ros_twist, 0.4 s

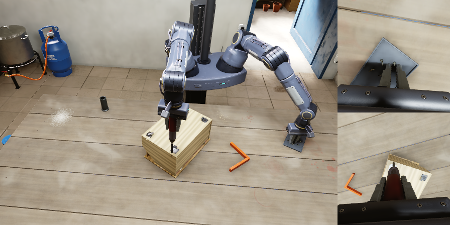R 629 -331 325, -1 0 -100, -43 -90 0, 32. L 551 358 15, 0 0 -100, -20 -98 0, 10. Base. Camera 1309 -475 1033, -73 14 -67, 18 98 1

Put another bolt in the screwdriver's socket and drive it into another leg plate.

right_twist: {linear: {x: -0.004, y: -0.007, z: -0.001}, angular: {x: 0.01, y: 0.00, z: 0.00}}
right_gripper: {position: 0.022}
left_twist: {linear: {x: 0.000, y: 0.000, z: 0.000}, angular: {x: 0.00, y: 0.00, z: 0.00}}
left_gripper: {position: 0.010}
cmd_vel: {linear: {x: 0.000, y: 0.000}, angular: {z: 0.000}}
